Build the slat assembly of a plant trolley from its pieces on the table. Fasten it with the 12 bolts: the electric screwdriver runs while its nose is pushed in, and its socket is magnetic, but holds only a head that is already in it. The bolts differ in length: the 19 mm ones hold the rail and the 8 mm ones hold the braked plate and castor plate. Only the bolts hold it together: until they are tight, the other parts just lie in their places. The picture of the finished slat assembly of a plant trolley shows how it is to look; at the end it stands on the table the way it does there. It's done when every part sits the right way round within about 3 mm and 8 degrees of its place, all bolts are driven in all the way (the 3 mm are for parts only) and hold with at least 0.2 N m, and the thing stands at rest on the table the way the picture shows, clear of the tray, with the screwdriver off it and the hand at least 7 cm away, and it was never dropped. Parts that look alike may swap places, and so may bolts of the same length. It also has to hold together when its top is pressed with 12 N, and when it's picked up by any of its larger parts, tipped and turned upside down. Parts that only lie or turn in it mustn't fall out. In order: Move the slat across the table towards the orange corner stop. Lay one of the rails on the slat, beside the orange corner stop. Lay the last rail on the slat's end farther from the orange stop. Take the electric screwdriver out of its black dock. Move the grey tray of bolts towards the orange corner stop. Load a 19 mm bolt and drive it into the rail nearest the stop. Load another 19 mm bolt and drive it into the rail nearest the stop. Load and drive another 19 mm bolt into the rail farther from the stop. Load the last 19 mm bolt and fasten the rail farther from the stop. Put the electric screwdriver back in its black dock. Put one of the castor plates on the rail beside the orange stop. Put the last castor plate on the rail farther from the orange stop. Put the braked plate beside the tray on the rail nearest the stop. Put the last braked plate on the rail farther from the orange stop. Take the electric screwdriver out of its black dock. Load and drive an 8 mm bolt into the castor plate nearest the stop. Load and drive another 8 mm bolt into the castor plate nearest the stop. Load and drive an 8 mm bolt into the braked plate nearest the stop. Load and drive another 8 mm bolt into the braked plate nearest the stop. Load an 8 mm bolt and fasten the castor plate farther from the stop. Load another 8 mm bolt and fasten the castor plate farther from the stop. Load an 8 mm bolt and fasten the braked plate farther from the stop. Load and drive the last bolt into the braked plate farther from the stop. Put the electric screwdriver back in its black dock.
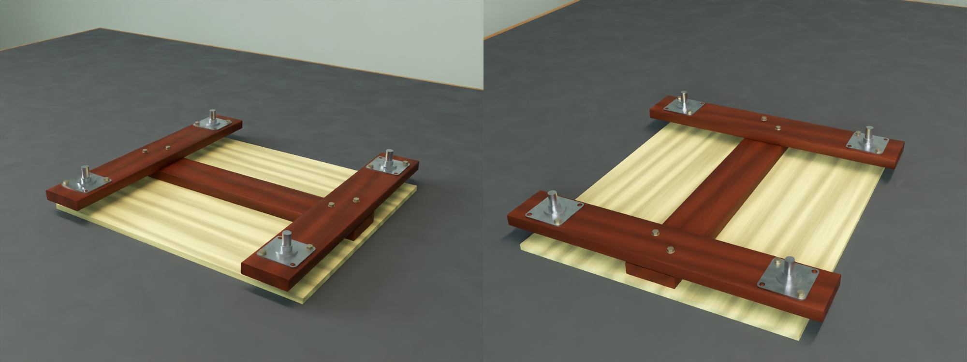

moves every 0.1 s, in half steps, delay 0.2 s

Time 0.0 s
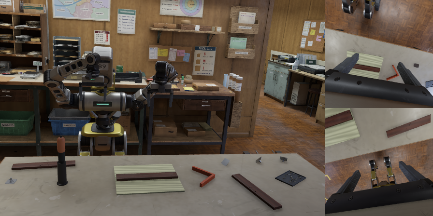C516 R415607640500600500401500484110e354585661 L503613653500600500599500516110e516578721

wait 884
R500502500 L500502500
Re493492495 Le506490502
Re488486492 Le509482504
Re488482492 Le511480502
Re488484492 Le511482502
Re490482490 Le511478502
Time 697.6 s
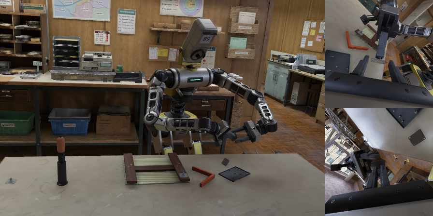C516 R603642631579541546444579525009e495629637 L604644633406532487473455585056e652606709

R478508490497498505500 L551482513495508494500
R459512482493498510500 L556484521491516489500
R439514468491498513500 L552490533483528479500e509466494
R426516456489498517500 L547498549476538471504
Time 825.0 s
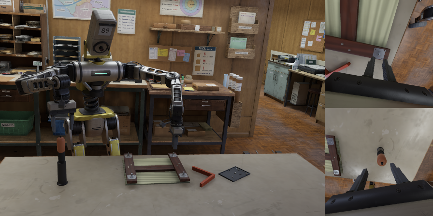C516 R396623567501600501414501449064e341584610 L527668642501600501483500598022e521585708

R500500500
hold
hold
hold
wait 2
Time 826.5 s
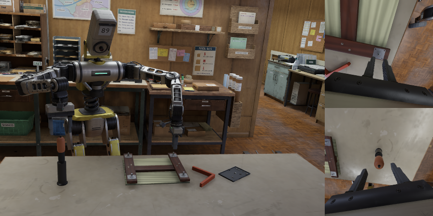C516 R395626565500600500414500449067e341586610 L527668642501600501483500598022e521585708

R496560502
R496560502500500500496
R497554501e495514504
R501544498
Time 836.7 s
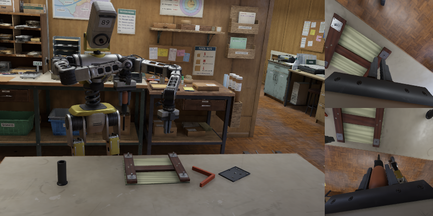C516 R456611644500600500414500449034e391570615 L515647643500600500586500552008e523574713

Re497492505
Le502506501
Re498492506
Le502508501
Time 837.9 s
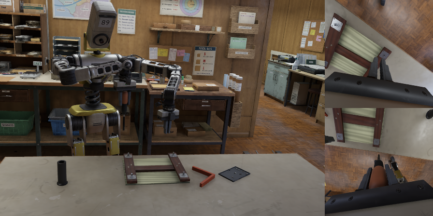C516 R456611644500600500414500449034e391570615 L515647643500600500586500552008e523574713

Re497492505
Le502508501
Re498492506
Le502508501
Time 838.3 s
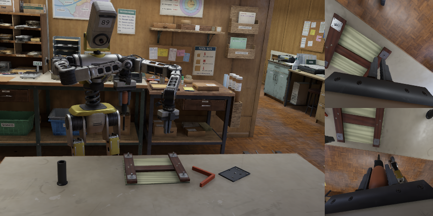C516 R456611644500600500414500449034e391570615 L515647643500600500586500552008e523574713

Re497492505
Le502508501
Re498492506
Le502508501
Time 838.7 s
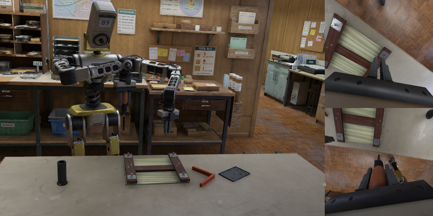C516 R456611644500600500414500449034e391570615 L515647643500600500586500552008e523574713

Re497492505
Le502508501
B500500502
R502500504500498500500 L503504507 B500500508
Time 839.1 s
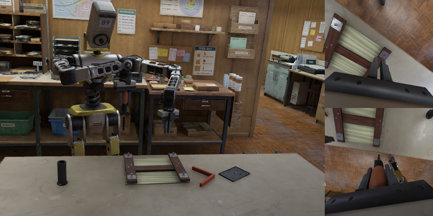C516 R456611644500600500414500449034e391570615 L515647643500600500586500552008e523574713

R512494508500496500500 L511496512500496500500 B499500517
R517500514499494502500 L516500526500494500500 B499500527
R519500518499492502500 L520500535500492500500 B498500536
R521498519500492500500 L520500535500492500500 B498500544
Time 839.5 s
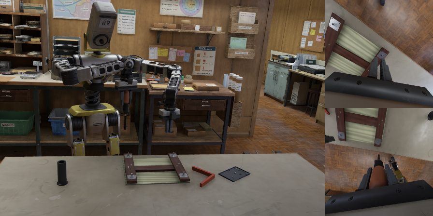C516 R458610646500600500416501446034e395570616 L518647647500600500584500554008e524575717

R519498518501492498500 L518500534500492500500 B498500551
R516498518501492498500 L514500533500492500500 B498500558
R515498517500494500500 L512500532500492500500 B497500565
R512498518498494499500 L509500530500494500500 B497500570
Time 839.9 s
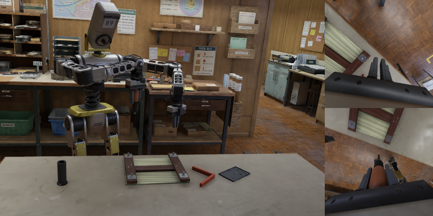C516 R471611659500600500428500431034e412570620 L529647671500600500572500569008e524574741

R510498517498494499500 L505500528500494500500 B497500575
R507498514500496500500 L504500522 B497499578
R505498511500496500500 L502500518500496500500 B497499581
R503496509 L500500514 B497500582
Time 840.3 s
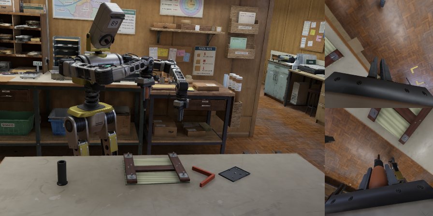C516 R484611680500600500447500415034e435570629 L537647706500600500552500585008e516574773

R502496508 L499500512500498500500 B496500583
R501498506500498500500 L499500509 B496500582
L499498502 B497500580
R499498494 L499498494 B497500577
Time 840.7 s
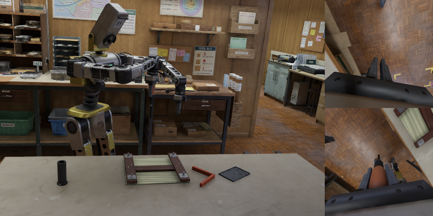C516 R491611705500600500471500404034e456570644 L536647744500600500528500596008e498574804

R500498493500502500500 L502500489500502500500 B497500574
R500498490500504500500 L505500486 B497499570
R499498487500504500500 L506500485500504500500 B497499564
R501498484502504501500 L509500480502504501500 B498500557
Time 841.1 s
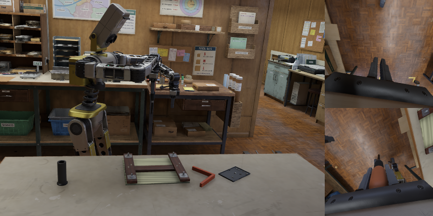C516 R492611727500600500495500400034e472570660 L526647776500600499505500600008e476574825

R501498481502506501500 L511500476500506500500 B498500550
R504498481500508500500 L515500474500506500500 B498500542
R503498478500508500500 L516500470500506500500 B498500534
R504498476500506500500 L517498468500508500500 B499500525
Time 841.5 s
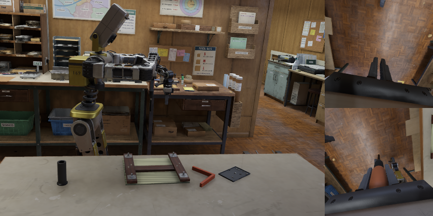C516 R489611741500600500509500400034e481570671 L516647794500600500491500600008e459574835

R506500473500506500500 L520500467500508500500 B500500516
R505500472500508500500 L521500466500508500500 B500500507
R505498472500508500500 L518500466500508500500 B504500502
R503498478500506500500 L515500471500506500500 B511500500
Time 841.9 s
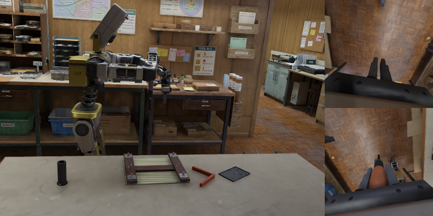C516 R488611744500600500512500401034e485571673 L514647797500600499488501599008e455575835

R503498488500504500500 L511500483500504500500 B520500500
R505500496 L507502493 B528500500
R504498498 L504502498 B536500500
R501498498 B543500500
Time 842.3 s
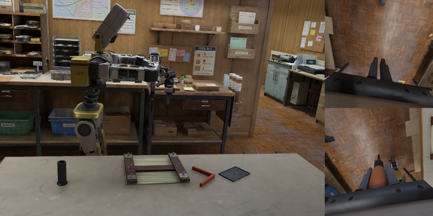C516 R493611739500600500507500400034e489571669 L521647792500600499493501600008e463576831

B550500500
R502500501 B556500500
B561500500
B565500500
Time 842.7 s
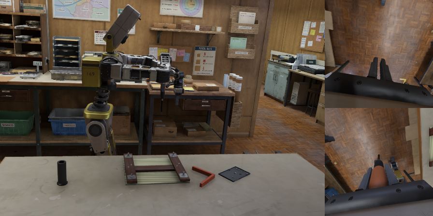C516 R511610740500600500507500400034e507571670 L539647793500600499493501600008e481576832

B568500500
B570500500
B571500500
B571500501
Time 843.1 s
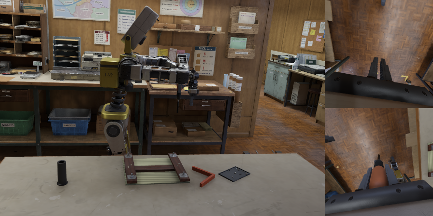C516 R539611742500600500507500400034e535571672 L567647795500600499493501600008e508576834

B570500501
B568500500
B565500500
B561500500
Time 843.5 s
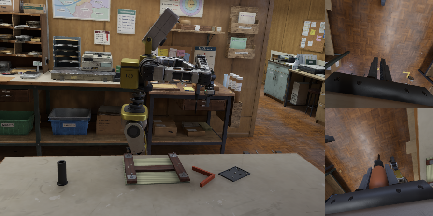C516 R569611744500600500507500400034e565571674 L597647797500600499493501600008e539576836

B556500500
B550500500
B543500500
B536500500
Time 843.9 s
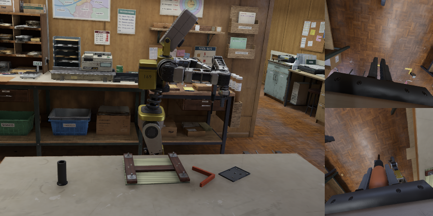C516 R596611746500600500507500400034e592571676 L624647799500600499493501600008e565576838

B529500500
B521500500
B512500500
hold
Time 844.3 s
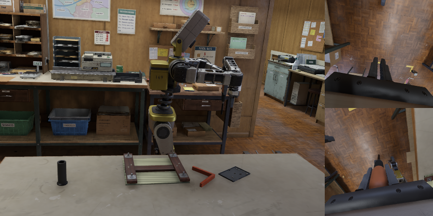C516 R612611747500600500507500400034e608571677 L640647800500600499493501600008e581576839

R497496498500502500500 L499498497 B501500496
R500498493500504500500 L504498491500502500500 B500500489
R503498485500504500500 L511500481500506500500 B501500481
R504498481500506500500 L514500473500506500500 B502500474
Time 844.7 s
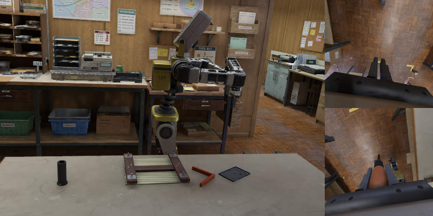C516 R615611747500600500506500400034e611571677 L643647799500600499493501600008e585576839

R500498478500506500500 L512498472500506500500 B503500467
R500498478500506500500 L512500472500506500500 B503500460
R500498478500506500500 L510500471501506498500 B502500454
R500498478500506500500 L509500472501506498500 B502500449
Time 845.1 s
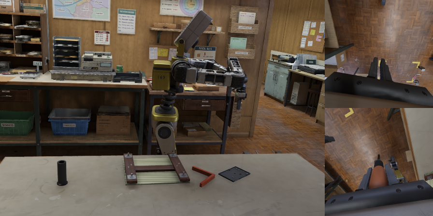C516 R617611736500600500495500400034e607572667 L651647785500600499505501600008e596576830

R498498482500506500500e495494482 L508498474500506500500 B503500443
R497498483500506500500 L505500475500506500500 B504500438
R497498483500504500500 L505500475500506500500 B504500433
R497500483500504500500 L501500477 B504500429
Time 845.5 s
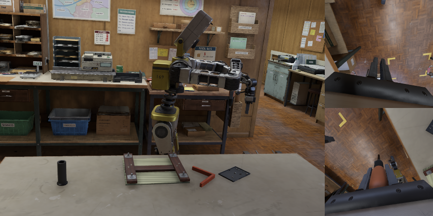C516 R616611718500600500476500403034e596572650 L659647759500600500524500597008e613576812

R496498485500504500500 L500498478500504500500 B504500425
R493498488500504500500 L499500480 B504499422
R495498489500504500500 L499500484498504499500 B504499419
R494498491 L497498486 B505500417
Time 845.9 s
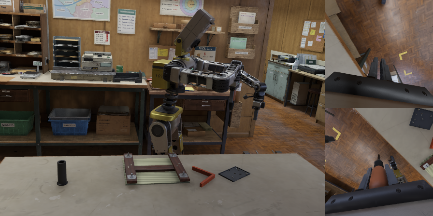C516 R612611695500600500453500412034e576572634 L663647724499600500547500588008e630577786

R496498495500502500500 L498498489500502500500 B505500415
R498498496 L498500492500502500500 B505500415
R498498496500502500500 B504499415
L498500499 B504499415
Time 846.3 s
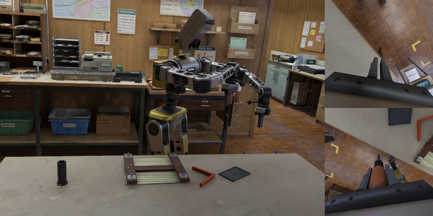C516 R600611672500600500431500428034e551572621 L658647686499600500569501572008e641577755

B504500416
R501498503 L501500503 B505500418
R504498505 L504500505 B505500420
R505498503499498502500 L505500506500498500500 B504500423
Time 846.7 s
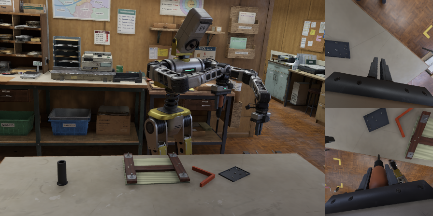C516 R583611653500600500414501448034e523572617 L643647652499600500585501552008e644577723

R505498503 L506498509 B504500426
R507498505500496500500 L509498511500496500500 B504499430
R509498504 L512500511 B504499435
R512498503500496500500 L512500511500496500500 B503500440
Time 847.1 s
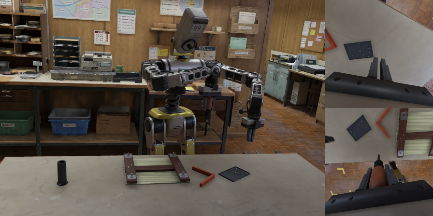C516 R566611641500600500405500468034e499572620 L624647627499600500595501532008e641577696

R515498506500496500500 L517500514498496499500 B503500445
R517498507500496500500 L520500516498496499500 B502500450
R515498506500494500500 L519500515500496500500 B502500457
R517498504500494500500 L521498515500494500500 B502500463
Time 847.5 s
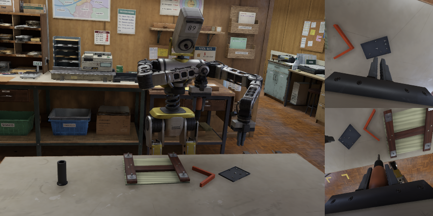C516 R552611635500600500401500483034e483572626 L607647612500600500599500517008e636577677

R519498504500494500500 L524498514500494500500 B502500470
R519498504500494500500 L526500515500494500500 B501500477
R519498504498494499500 L526500515500494500500 B501500484
R521498505498494499500 L528500516500492500500 B501500491
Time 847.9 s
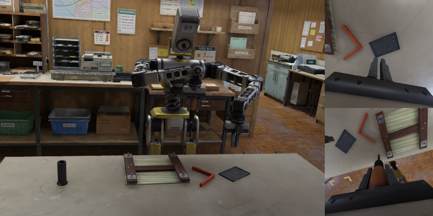C516 R546611633500600500400500491034e475571631 L599647606500600500600500509008e634576667

R523498506500494500500 L528500516500494500500
R519498504500494500500 L523502516500494500500
R514498505500496500500 L518500512
R506498502500498500500
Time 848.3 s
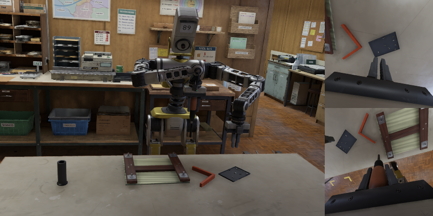C516 R547611632500600500401500489034e477571632 L601647606500600500599500511008e637576667

L503500502
hold
hold
hold
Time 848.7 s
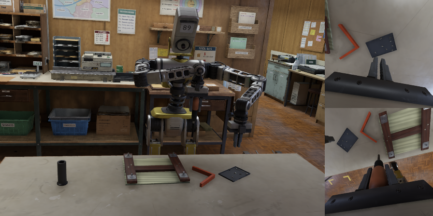C516 R549611633500600500401500487034e479571632 L603647608500600500599500513008e639576669

R500498500
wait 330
R500502500 L500504500
R500514500 L500516500e500516500
R500532500e500534500 L500532500e500534500
R500544500e500548500 L500546500e502548501
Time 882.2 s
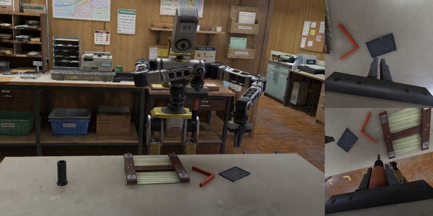C516 R549611633500600500401500487034e479571632 L603648608500600500599500513008e639576669

R500548500e500552500 L500550500e502552501
R499546502 L500550500e502550501
R499538502 L500540500e500540500
R500522500 L500524500
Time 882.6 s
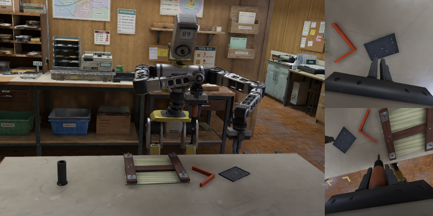C516 R549621633500600500401500487034e479581632 L603658608500600500599500513008e639585669

hold
hold
hold
hold
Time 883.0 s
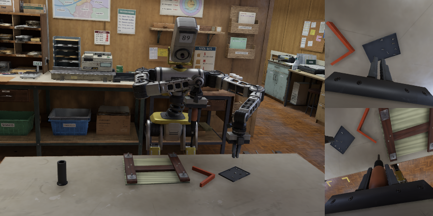C516 R549625633500600500401500487034e478586632 L603662608500600500599500513008e639590669

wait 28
L500500500500498500500
L500502500500488500500
L500504500500474500500
L500506500500454500500
L502508501500436500500
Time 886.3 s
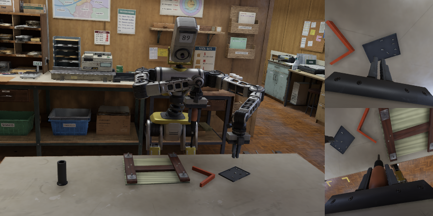C516 R549626633500600500401500487034e478586632 L603662608500600500599500516008e638590669

L501508503500422500500
L501510503500414500500
L501512503500410500500
L502512501500408500500
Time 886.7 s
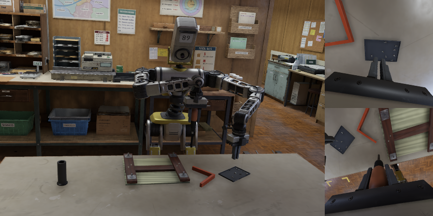C516 R549626633500600500401500487034e478586632 L603664608500600500582500557008e638592669

L500510500500408500500
L498510499500410500500
L500510500500410500500
L502510501500408500500e500500500
